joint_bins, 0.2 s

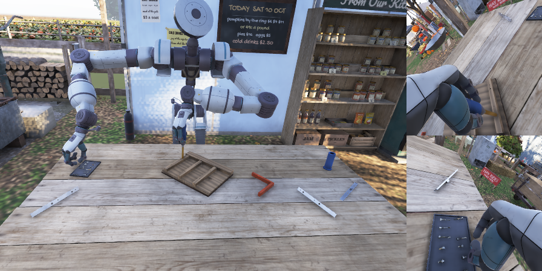R joints 71 88 -82 107 34 -47 91, 561 -625 25, 1 6 -100, 76 -65 -4, 0, tips 24 45 133, 27 72 135, 8 54 93. L joints 89 28 -86 129 35 -95 69, 526 -59 157, -2 17 -98, -92 38 9, 22, tips 21 -30 153, 34 -73 154, 8 -71 155. Torso joints 479. Base. Camera 1712 -74 750, -90 10 -43, 8 100 5

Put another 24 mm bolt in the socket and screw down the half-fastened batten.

128 128 128 128 128 128 128 0 128 128 128 128 128 128 128 128 128 129 131 128 129 130 136 117 13 128 128 128 128 128 128 128 128 128 128 128 128 128
